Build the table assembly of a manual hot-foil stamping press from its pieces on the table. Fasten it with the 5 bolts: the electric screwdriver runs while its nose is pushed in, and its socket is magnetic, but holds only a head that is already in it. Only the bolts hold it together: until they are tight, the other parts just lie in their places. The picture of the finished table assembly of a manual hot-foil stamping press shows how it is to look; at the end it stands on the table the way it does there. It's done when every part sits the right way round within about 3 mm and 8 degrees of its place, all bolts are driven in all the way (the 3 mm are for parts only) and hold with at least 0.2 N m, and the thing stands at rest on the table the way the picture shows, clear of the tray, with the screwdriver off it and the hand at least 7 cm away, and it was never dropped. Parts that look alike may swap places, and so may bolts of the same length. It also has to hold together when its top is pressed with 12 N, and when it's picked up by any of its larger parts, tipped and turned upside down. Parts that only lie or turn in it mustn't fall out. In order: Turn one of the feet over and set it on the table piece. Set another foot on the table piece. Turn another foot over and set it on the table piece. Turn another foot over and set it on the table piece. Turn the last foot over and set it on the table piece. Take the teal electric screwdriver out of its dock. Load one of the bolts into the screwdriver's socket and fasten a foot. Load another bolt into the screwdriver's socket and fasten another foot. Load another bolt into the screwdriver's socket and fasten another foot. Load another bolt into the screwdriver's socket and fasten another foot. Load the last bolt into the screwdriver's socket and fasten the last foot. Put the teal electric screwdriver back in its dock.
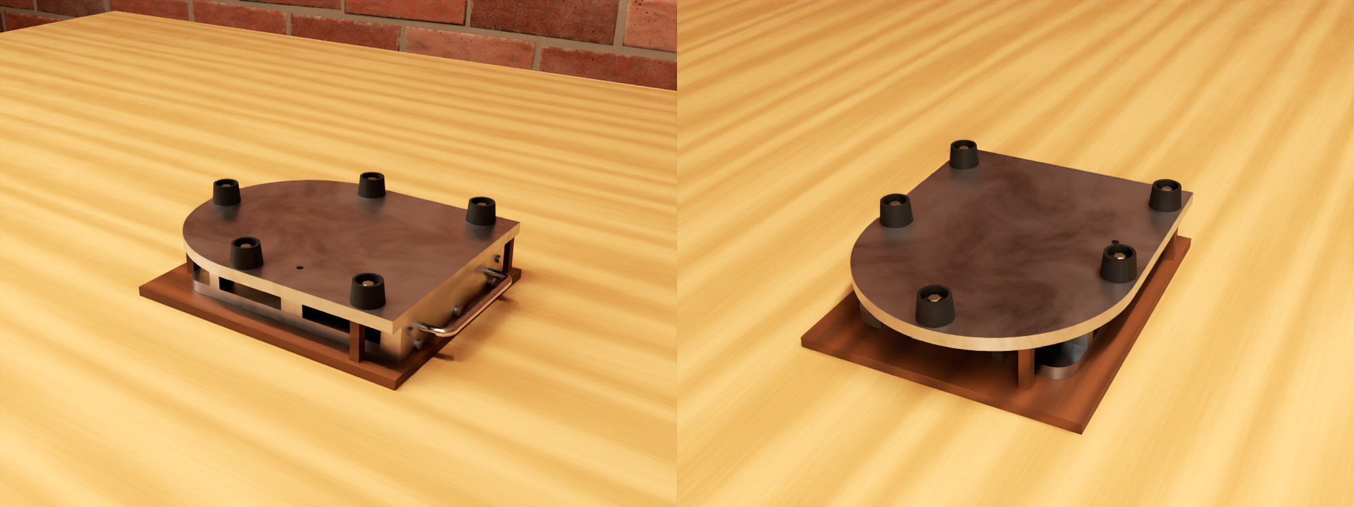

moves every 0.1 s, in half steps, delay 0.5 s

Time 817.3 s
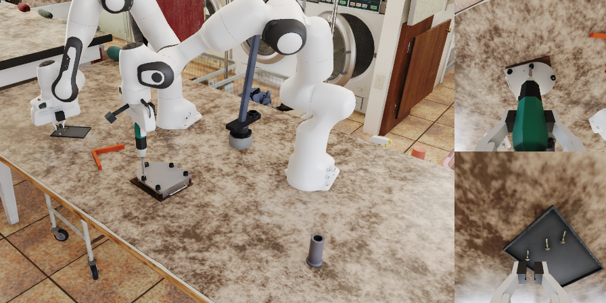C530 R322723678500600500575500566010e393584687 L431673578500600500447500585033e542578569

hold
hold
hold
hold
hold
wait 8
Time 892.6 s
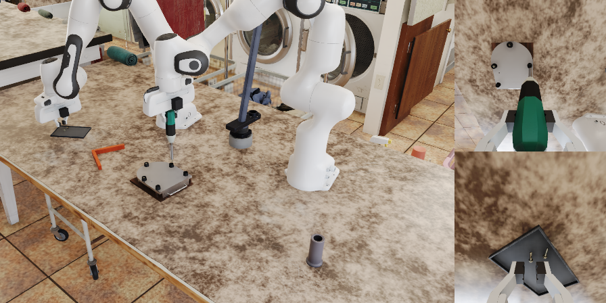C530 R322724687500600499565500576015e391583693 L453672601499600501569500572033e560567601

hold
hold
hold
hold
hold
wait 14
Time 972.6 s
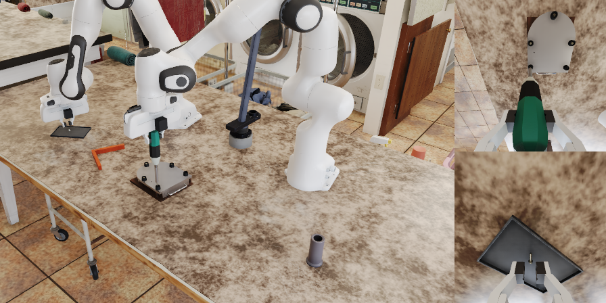C530 R328724687500600500581500559014e394582692 L445673564498600501569500572033e551570584

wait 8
R500506500
R502514501
R502520501
R502520501
R503516499
R501508498
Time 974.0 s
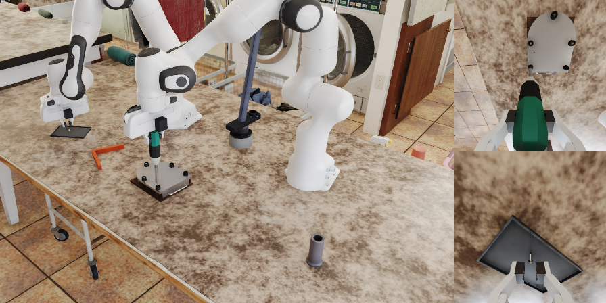C530 R328724687500600500581500559014e394582692 L445673564498600501569500572033e551570584

R498502499
hold
hold
hold
hold
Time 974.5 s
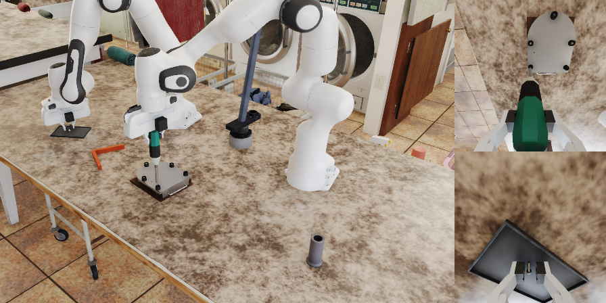C530 R329729687500600500581500559014e390584691 L445673564498600501569500572033e551570584

hold
hold
hold
hold
hold
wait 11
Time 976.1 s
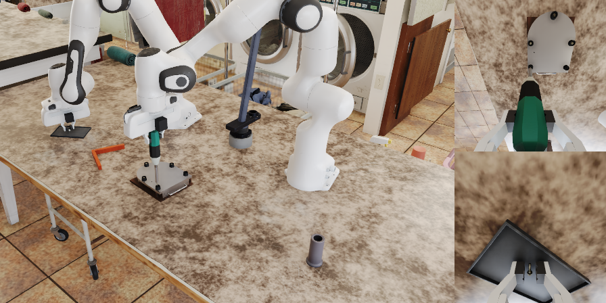C530 R329729687500600500581500559014e390585691 L445673564498600501569500572033e551570584

R500500500500500500497
R500500500500500500509
R500500500500500500497
hold
hold
R500500500500500500497
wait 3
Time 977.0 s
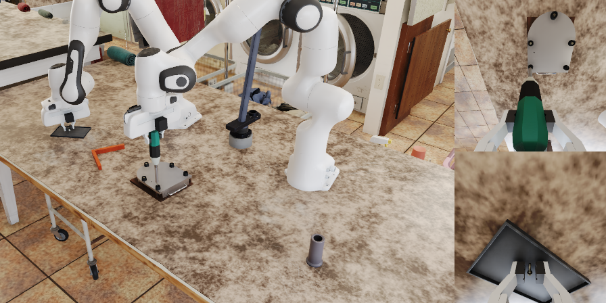C530 R329729687500600500581500559008e390585691 L445673564498600501569500572033e551570584

hold
R500500500500500500496
hold
hold
R500500500500500500509
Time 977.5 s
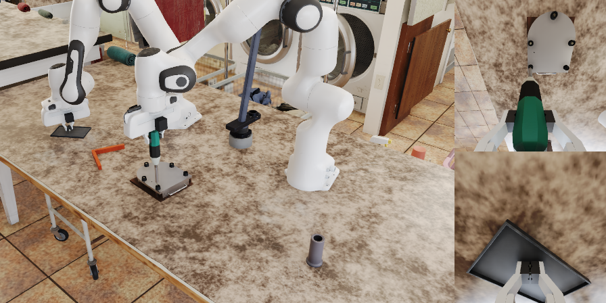C530 R329729687500600500581500559002e390585691 L445673564498600501569500572033e551570584

hold
hold
hold
R500500500500500500509
hold
hold
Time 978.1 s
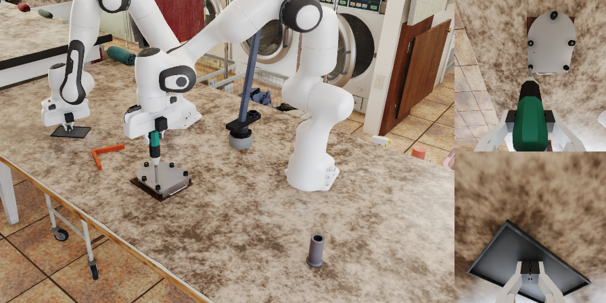C530 R329729687500600500581500559002e390585691 L445673564498600501569500572033e551570584

hold
hold
hold
hold
hold
hold
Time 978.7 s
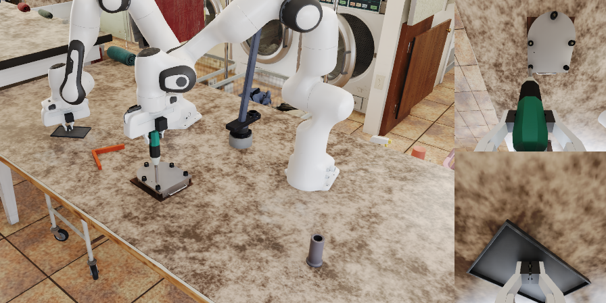C530 R329729687500600500581500559002e390585691 L445673564498600501569500572033e551570584

R500502500
R499504502
R499504502500500500509
R499506502
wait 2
R502500501
R502496501
R502490501
R499484502
